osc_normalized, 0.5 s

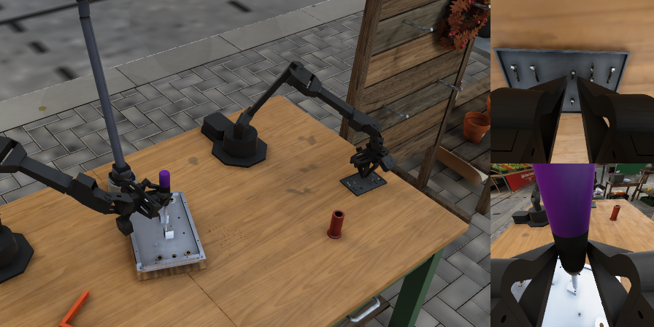R 323 -35 992, -4 94 -33, 100 5 1, 31. L 454 735 780, 0 1 -100, 13 99 1, 12. Camera 1455 -764 2194, -58 52 -63, 63 77 7

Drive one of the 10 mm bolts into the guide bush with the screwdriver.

[-0.002, 0.001, -0.011, 0.007, 0.004, 0.003, 0.36, -0.002, 0.002, -0.031, 0.000, 0.000, 0.000, 0.64]
